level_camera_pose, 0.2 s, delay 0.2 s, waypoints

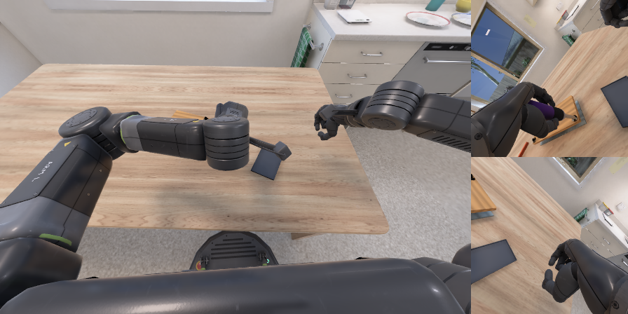R 273 397 344, 0 100 -1, -6 1 100, 1, tips 17 35 106, 18 59 107, 6 43 74, -10 40 66, -21 39 60. L -5 349 311, -15 93 33, -21 30 -93, 23, tips 16 -27 124, 24 -64 125, 6 -65 125, -10 -42 57, -22 -42 51. Base. Head -3 53. Camera 560, 0 84 53, 100 0 0
R568599336500600499494501600001t500500500i500500500m500500500r500500500l500500500 L499587328485593533479530407023t500500500i500500500m500500500r500500500l500500500 B500500500 E500500

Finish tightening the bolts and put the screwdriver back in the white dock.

Rm500500498l500500499 L499584328484593533479529407008t502478493i498511496m500512495r500500499
